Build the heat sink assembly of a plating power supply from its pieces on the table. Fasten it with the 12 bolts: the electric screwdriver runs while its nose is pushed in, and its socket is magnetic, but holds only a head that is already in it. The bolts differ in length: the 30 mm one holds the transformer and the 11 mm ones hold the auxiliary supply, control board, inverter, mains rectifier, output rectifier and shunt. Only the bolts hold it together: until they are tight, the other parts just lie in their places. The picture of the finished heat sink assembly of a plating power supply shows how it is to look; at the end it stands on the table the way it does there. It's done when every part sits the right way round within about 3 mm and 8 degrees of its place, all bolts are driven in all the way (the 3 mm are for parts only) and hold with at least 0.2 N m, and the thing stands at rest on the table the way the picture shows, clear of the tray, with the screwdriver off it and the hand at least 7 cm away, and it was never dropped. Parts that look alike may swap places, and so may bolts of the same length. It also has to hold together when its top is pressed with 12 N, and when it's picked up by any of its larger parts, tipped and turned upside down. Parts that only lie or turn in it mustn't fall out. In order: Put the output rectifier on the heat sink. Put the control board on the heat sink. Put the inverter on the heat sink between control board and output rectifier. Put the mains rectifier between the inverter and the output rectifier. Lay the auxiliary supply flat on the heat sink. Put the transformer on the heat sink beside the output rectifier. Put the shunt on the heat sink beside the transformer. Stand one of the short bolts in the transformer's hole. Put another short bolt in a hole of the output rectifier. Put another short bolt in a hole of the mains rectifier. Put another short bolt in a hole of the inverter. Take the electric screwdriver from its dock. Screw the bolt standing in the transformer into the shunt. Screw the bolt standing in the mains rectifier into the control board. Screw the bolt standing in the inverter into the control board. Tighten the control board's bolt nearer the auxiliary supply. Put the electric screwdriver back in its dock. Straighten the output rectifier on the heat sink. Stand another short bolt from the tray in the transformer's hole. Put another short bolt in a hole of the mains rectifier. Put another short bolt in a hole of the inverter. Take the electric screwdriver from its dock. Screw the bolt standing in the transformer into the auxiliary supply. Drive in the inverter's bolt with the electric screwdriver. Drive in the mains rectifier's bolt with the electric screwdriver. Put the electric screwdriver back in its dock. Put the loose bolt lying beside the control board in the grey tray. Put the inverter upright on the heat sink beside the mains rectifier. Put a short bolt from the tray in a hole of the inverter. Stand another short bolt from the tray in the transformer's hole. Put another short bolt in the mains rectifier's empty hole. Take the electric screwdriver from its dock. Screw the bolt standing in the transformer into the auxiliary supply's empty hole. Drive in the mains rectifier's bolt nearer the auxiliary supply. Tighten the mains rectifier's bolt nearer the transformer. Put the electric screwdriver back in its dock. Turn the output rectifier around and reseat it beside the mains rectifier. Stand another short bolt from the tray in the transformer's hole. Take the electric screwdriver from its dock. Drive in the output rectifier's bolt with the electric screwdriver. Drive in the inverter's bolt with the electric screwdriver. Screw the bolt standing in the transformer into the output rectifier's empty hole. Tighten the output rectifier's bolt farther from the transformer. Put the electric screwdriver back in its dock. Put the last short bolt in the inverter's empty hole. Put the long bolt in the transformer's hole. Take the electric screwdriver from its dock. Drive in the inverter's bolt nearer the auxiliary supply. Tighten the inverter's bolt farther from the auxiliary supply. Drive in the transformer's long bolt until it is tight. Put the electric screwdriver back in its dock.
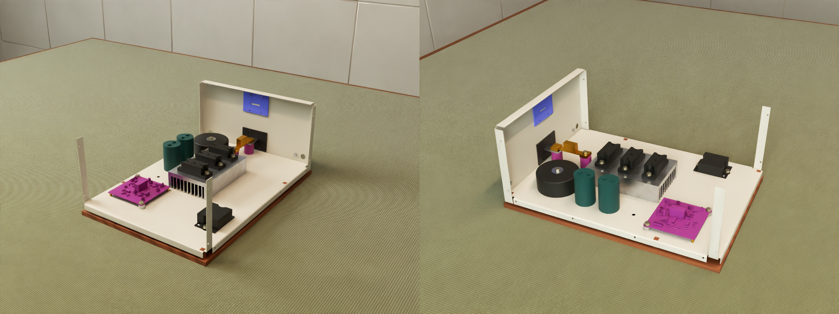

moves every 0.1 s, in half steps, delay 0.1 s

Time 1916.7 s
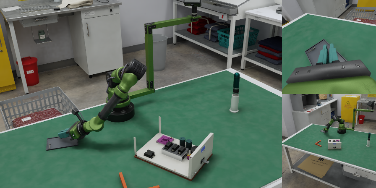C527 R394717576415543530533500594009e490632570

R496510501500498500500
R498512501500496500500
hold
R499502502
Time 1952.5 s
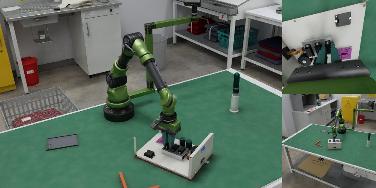C527 R523712540501600500418501558017e488608593

hold
hold
hold
hold
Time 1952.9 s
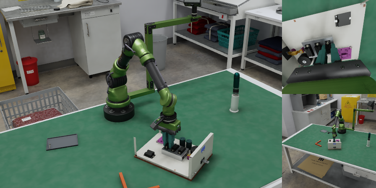C527 R523712540501600500418501558017e488608593

hold
hold
hold
hold
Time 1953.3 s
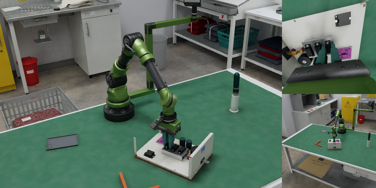C527 R523712540501600500418501558017e488608593

hold
R501502502
hold
R501502502
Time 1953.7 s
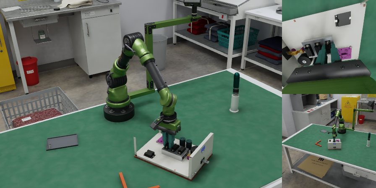C527 R523712540501600500418501558017e489608593

hold
hold
hold
hold
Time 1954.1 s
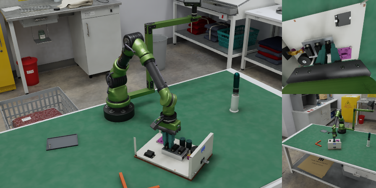C527 R523712540501600500418501558017e489608593

hold
hold
hold
hold
hold
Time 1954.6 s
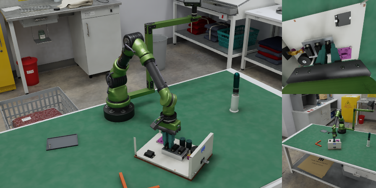C527 R523712540501600500418501558017e489608593

hold
hold
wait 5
R502502501
R500502500
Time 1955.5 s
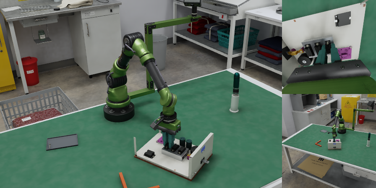C527 R523712540501600500418501558017e489608593

hold
hold
hold
hold
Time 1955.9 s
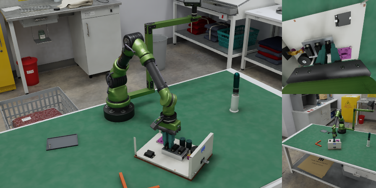C527 R523712540501600500418501558017e489608593

hold
hold
hold
Re484502489
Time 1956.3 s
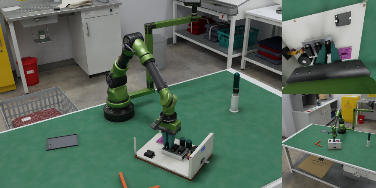C527 R523712540501600500418501558017e489608593

hold
hold
hold
hold
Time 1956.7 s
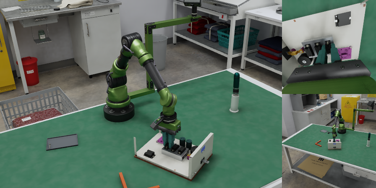C527 R523712540501600500418501558017e487608592

hold
hold
hold
hold
hold
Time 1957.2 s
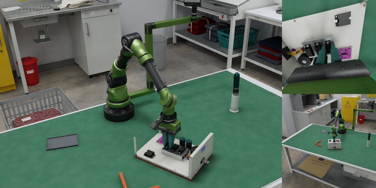C527 R523712540501600500418501558017e487608592

hold
hold
hold
R500500500500500500497
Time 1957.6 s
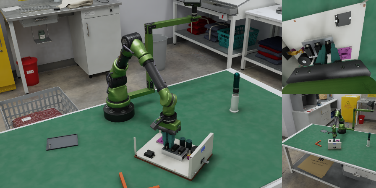C527 R523712540501600500418501558017e487608592

hold
hold
hold
hold
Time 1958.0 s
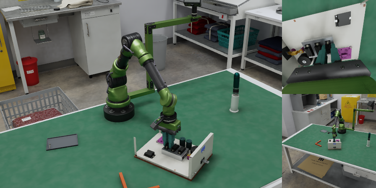C527 R523712540501600500418501558017e487608592

hold
hold
hold
hold
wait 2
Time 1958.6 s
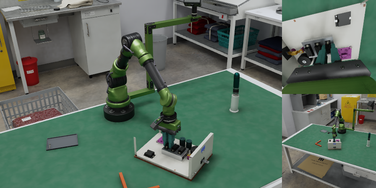C527 R523712540501600500418501558017e487608592

hold
hold
hold
hold
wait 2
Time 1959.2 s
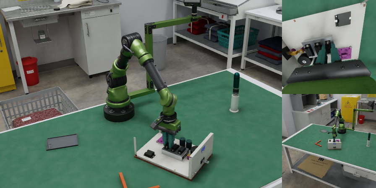C527 R523712540501600500418501558017e487608592

hold
hold
hold
hold
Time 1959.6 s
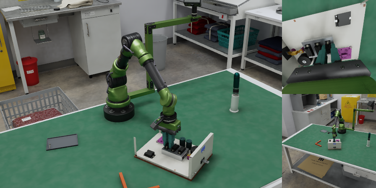C527 R523712540501600500418501558017e487608592

hold
hold
hold
hold
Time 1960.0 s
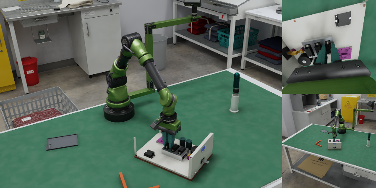C527 R523712540501600500418501558017e487608592

hold
hold
hold
hold
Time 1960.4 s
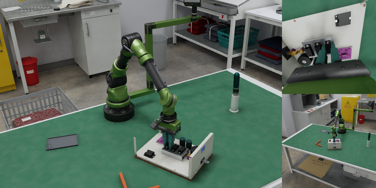C527 R523712540501600500418501558017e487608592

hold
hold
hold
hold
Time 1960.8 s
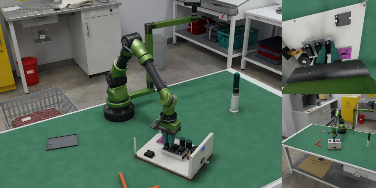C527 R523712540501600500418501558017e487608592

hold
hold
hold
hold
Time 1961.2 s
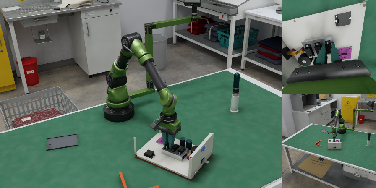C527 R523712540501600500418501558017e487608592

hold
hold
hold
hold
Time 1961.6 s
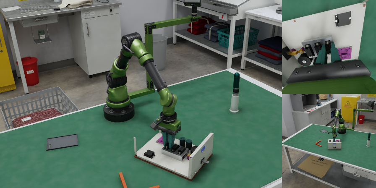C527 R523712540501600500418501558017e487608592

hold
hold
hold
hold
